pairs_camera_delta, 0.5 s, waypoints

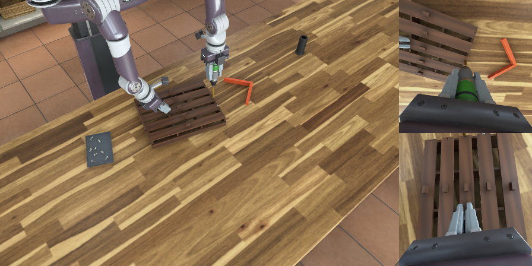R -135 -98 1321, 45 33 83, 51 66 -55, 8. L 55 -229 1288, -1 63 78, 86 -39 33, 33. Base. Camera 1022, 1 -63 -77

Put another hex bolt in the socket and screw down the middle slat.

R: position x=+0 y=+1 z=+2 rotation rx=-0.1 ry=-0.2 rz=+0.1 grip=+1 | L: position x=+0 y=+3 z=+3 rotation rx=-0.1 ry=-0.4 rz=+0.4 grip=-32 | base forward=+0 left=+0 turn_left=+0.0
